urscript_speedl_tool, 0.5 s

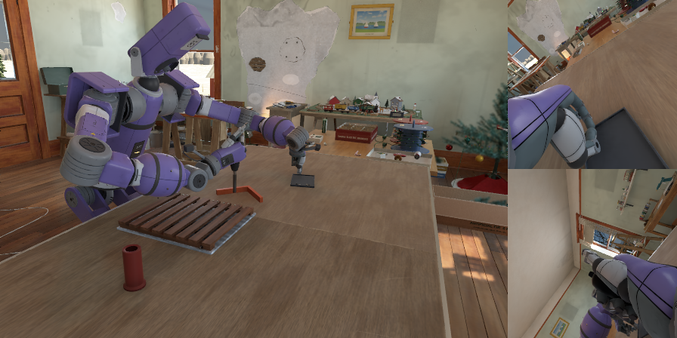R -50 227 1119, 10 -36 93, 98 -13 -16, 0, tips 67 95 79, 21 34 77, 5 29 63, -11 27 58. L 207 460 1456, 1 99 10, -15 10 -98, 0, tips 18 -41 106, 19 -53 108, 6 -44 63, -10 -42 56. Base. Camera 1237, 1 29 96, 100 -2 0

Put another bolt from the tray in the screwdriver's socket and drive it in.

speedl(in_tool([0.000, 0.000, 0.000, 0.00, 0.00, 0.00]), a=5) # right
rq_move(255) # right
set_thumb([0.000, 0.000, 0.000]) # right
set_index([0.000, 0.000, 0.000]) # right
set_middle([0.000, 0.000, 0.000]) # right
set_ring([0.000, 0.000, 0.000]) # right
speedl(in_tool([0.000, -0.002, -0.009, 0.00, 0.00, -0.02]), a=5) # left
rq_move(254) # left
set_thumb([0.000, 0.000, 0.000]) # left
set_index([0.000, 0.000, 0.000]) # left
set_middle([0.000, 0.000, 0.000]) # left
set_ring([0.000, -0.002, -0.002]) # left
set_base([0.000, 0.000, 0.000])
